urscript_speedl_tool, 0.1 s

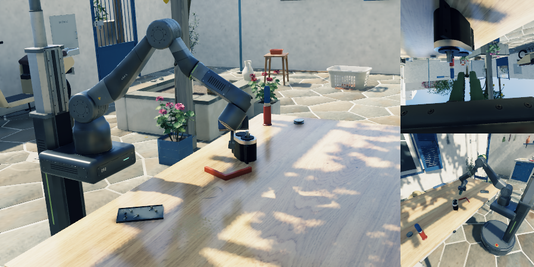R 110 518 1768, 10 42 90, -99 3 10, 8. Base. Camera 1441, -1 29 96, 100 5 0

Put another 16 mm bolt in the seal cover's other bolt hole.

speedl(in_tool([-0.045, -0.098, 0.120, -0.15, -0.44, -0.21]), a=5)
rq_move(254)
set_base([0.000, 0.000, 0.00])
